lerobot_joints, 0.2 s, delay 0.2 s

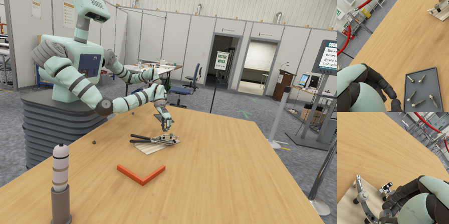R joints 60 3 -35 74 47 -139 136, 576 -37 64, 0 -2 -100, 73 -69 1, 10, tips 13 27 104, 20 49 105, 6 50 105. L joints 19 58 -4 125 78 -93 51, 463 301 112, 0 0 -100, -97 25 0, 0, tips 15 -32 90, 15 -47 91, 6 -37 62. Torso joints 205. Base. Camera 739 -944 449, -16 94 -30, 97 21 14
{"right_j1.pos": 59.9, "right_j2.pos": 3.3, "right_j3.pos": -34.9, "right_j4.pos": 73.9, "right_j5.pos": 47.3, "right_j6.pos": -139.4, "right_j7.pos": 136.2, "right_grip.pos": 12, "right_thumb_x.pos": 13.4, "right_thumb_y.pos": 27.4, "right_thumb_z.pos": 104.2, "right_index_x.pos": 20.4, "right_index_y.pos": 49.4, "right_index_z.pos": 105.4, "right_middle_x.pos": 5.6, "right_middle_y.pos": 50.1, "right_middle_z.pos": 105.1, "left_j1.pos": 18.8, "left_j2.pos": 57.6, "left_j3.pos": -4.5, "left_j4.pos": 125.0, "left_j5.pos": 77.5, "left_j6.pos": -92.6, "left_j7.pos": 51.1, "left_grip.pos": 0, "left_thumb_x.pos": 15.0, "left_thumb_y.pos": -31.7, "left_thumb_z.pos": 90.3, "left_index_x.pos": 15.5, "left_index_y.pos": -47.2, "left_index_z.pos": 91.4, "left_middle_x.pos": 5.6, "left_middle_y.pos": -36.9, "left_middle_z.pos": 62.1, "t1.pos": 204.7, "forward.pos": 0.0, "left.pos": 0.0, "turn_left.pos": 0.0}

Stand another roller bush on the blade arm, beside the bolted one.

{"right_j1.pos": 60.5, "right_j2.pos": 3.0, "right_j3.pos": -36.3, "right_j4.pos": 70.2, "right_j5.pos": 45.7, "right_j6.pos": -134.9, "right_j7.pos": 136.4, "right_grip.pos": 0, "right_thumb_x.pos": 13.8, "right_thumb_y.pos": 33.8, "right_thumb_z.pos": 102.7, "right_index_x.pos": 19.4, "right_index_y.pos": 45.4, "right_index_z.pos": 104.4, "right_middle_x.pos": 5.2, "right_middle_y.pos": 47.3, "right_middle_z.pos": 104.1, "left_j1.pos": 18.7, "left_j2.pos": 57.6, "left_j3.pos": -4.4, "left_j4.pos": 124.9, "left_j5.pos": 77.6, "left_j6.pos": -92.5, "left_j7.pos": 51.0, "left_grip.pos": 0, "left_thumb_x.pos": 14.7, "left_thumb_y.pos": -31.3, "left_thumb_z.pos": 90.9, "left_index_x.pos": 15.5, "left_index_y.pos": -47.2, "left_index_z.pos": 91.5, "left_middle_x.pos": 5.6, "left_middle_y.pos": -36.9, "left_middle_z.pos": 62.3, "t1.pos": 204.7, "forward.pos": 0.0, "left.pos": 0.2, "turn_left.pos": 0.0}
